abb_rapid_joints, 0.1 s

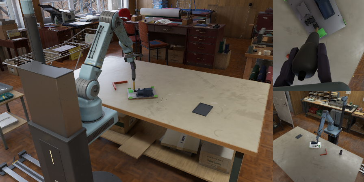R joints -1 33 12 101 -44 57 -94, 581 36 980, 8 -24 -97, -95 -32 1, 34. Torso joints 525. Base. Camera -697 -812 1543, 75 49 -44, 53 -85 -2
MoveAbsJ [-0.6,32.9,12.3,100.5,-44.1,57.4,-94.1], vmax, fine, tool0;
g_MoveTo 34.4;
Set_torso [525.0];
Set_base [0.0,0.0,0.0];

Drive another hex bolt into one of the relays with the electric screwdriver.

MoveAbsJ [-0.6,32.8,12.3,100.7,-44.0,57.1,-94.0], vmax, fine, tool0;
g_MoveTo 19.6;
